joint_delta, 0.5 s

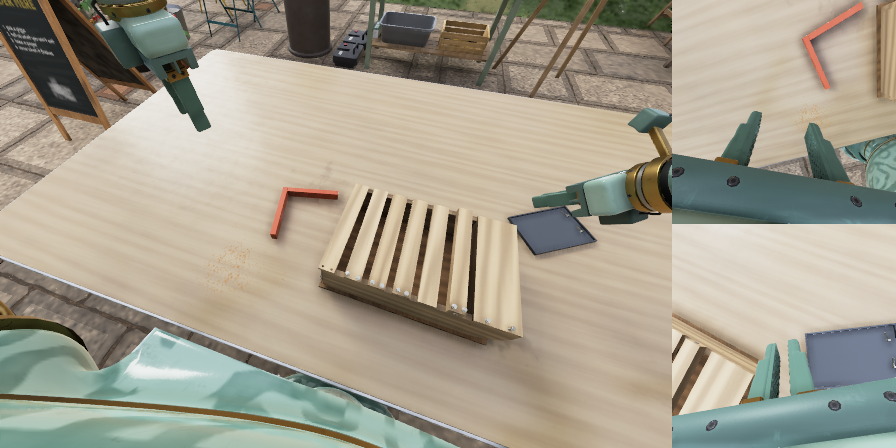R joints 92 65 -79 113 -119 69 -6, 572 -251 118, 42 34 -84, 59 -81 -3, 11. L joints 148 66 -115 114 -109 119 -25, 452 330 245, -1 0 -100, -50 -86 1, 49. Torso joints 201. Base. Head 18 57. Camera 196 22 460, 52 17 -84, 31 -95 0

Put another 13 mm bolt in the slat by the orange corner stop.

R333538577288815209164500 B500500500
